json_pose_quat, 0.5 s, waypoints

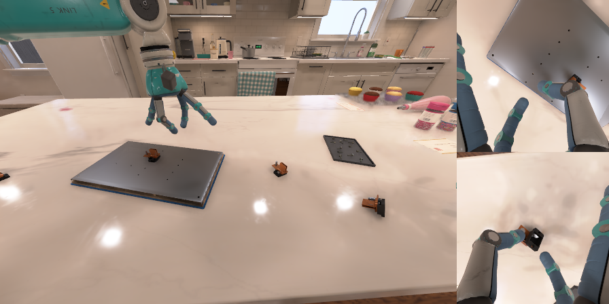R 381 -443 33, 12 -10 -99, 65 76 0, 32, tips 0 -23 123, 96 0 109, 0 22 123, -96 0 109. L 500 158 99, -4 -12 -99, -97 25 1, 22, tips 0 17 123, 96 0 109, 0 -17 123, -92 0 112. Base. Camera 166 7 255, 83 7 -56, 8 -100 0
{"right": {"position": [0.381, -0.443, 0.033], "rotation": [0.075, 0.343, 0.936, -0.027], "gripper": 0.032, "thumb": [0.000, -0.023, 0.123], "index": [0.096, 0.000, 0.109], "middle": [0.000, 0.022, 0.123], "ring": [-0.096, 0.000, 0.109]}, "left": {"position": [0.500, 0.158, 0.099], "rotation": [0.053, 0.611, -0.789, 0.034], "gripper": 0.022, "thumb": [0.000, 0.017, 0.123], "index": [0.096, 0.000, 0.109], "middle": [0.000, -0.017, 0.123], "ring": [-0.092, 0.000, 0.112]}, "base": [0.000, 0.000, 0.000]}

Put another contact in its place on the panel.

{"right": {"position": [0.381, -0.443, 0.028], "rotation": [0.076, 0.343, 0.936, -0.027], "index": [0.097, 0.000, 0.109], "middle": [0.000, 0.023, 0.123], "ring": [-0.097, 0.000, 0.109]}, "left": {"gripper": 0.021, "middle": [0.000, -0.018, 0.123], "ring": [-0.096, 0.000, 0.109]}}
